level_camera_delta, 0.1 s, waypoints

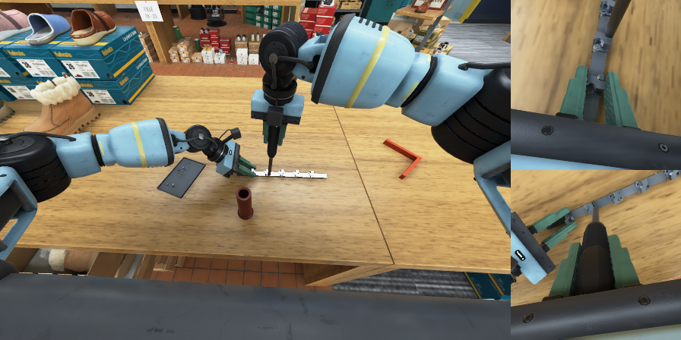R 48 324 350, -1 100 -1, 98 0 -21, 28. L -12 476 358, 74 67 -2, -3 0 -100, 19. Base. Camera 1258, 0 80 61, 100 0 0

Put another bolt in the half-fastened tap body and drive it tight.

R500506500501501499472 L500499500500499500481 B500500500
